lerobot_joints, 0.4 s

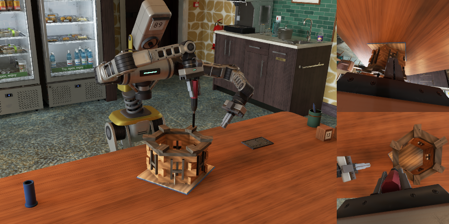R joints 112 5 -84 90 -84 94 -102, 419 64 348, 28 5 -96, 13 -99 -1, 30. L joints 65 67 -70 99 116 -67 116, 443 226 170, 5 -65 -75, 100 8 0, 2. Torso joints 395. Base. Camera 1688 -857 827, -80 49 -34, 52 85 1
{"right_j1.pos": 112.0, "right_j2.pos": 5.3, "right_j3.pos": -84.1, "right_j4.pos": 89.6, "right_j5.pos": -84.3, "right_j6.pos": 93.5, "right_j7.pos": -102.0, "right_grip.pos": 27, "left_j1.pos": 65.4, "left_j2.pos": 67.3, "left_j3.pos": -70.2, "left_j4.pos": 99.0, "left_j5.pos": 116.3, "left_j6.pos": -66.7, "left_j7.pos": 116.4, "left_grip.pos": 1, "t1.pos": 394.8, "forward.pos": 0.0, "left.pos": 0.0, "turn_left.pos": 0.0}

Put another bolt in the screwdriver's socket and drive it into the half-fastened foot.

{"right_j1.pos": 106.7, "right_j2.pos": 14.0, "right_j3.pos": -79.4, "right_j4.pos": 94.1, "right_j5.pos": -85.6, "right_j6.pos": 83.2, "right_j7.pos": -95.8, "right_grip.pos": 0, "left_j1.pos": 65.4, "left_j2.pos": 67.3, "left_j3.pos": -70.2, "left_j4.pos": 99.0, "left_j5.pos": 116.3, "left_j6.pos": -66.6, "left_j7.pos": 116.3, "left_grip.pos": 0, "t1.pos": 395.2, "forward.pos": 0.0, "left.pos": 0.0, "turn_left.pos": 0.0}
